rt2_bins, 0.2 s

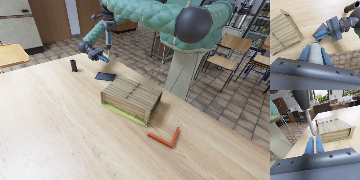R 677 -83 168, -47 86 -19, 88 47 0, 9. L 668 -68 310, 1 -1 -100, -20 -98 1, 37. Base. Camera 1028 725 621, -48 -61 -63, -83 55 9

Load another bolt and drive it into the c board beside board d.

0 133 115 127 127 127 129 233 126 132 132 128 128 128 193 128 128 128
